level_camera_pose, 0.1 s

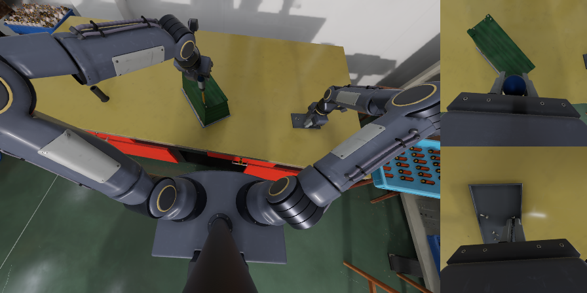R 472 692 424, 0 100 0, 2 0 -100, 5. L -70 413 466, 14 88 46, 95 1 -30, 35. Base. Camera 1469, 0 92 39, 100 0 0
R618673356500600500502500400005 L482603366514588546595501470035 B500500500

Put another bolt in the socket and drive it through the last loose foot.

R618674356500600500502500400007 L482603366514588546595501470000
